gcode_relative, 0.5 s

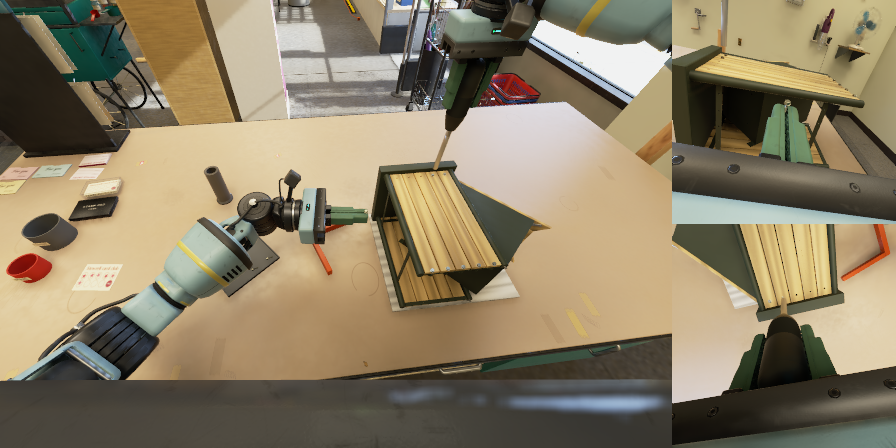R 626 -220 352, 1 0 -100, -11 99 0, 36. L 511 -52 172, -2 -100 0, -100 2 0, 2. Base. Head 0 52. Camera 175 0 576, 62 0 -79, 0 -100 0

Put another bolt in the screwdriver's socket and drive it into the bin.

T1 G91 G1 X-47.7 Y68.5 Z21.6 A0.0 B0.0 C0.0 S25.9
T2 G91 G1 X0.0 Y0.0 Z0.0 A0.0 B0.0 C0.0 S0.2
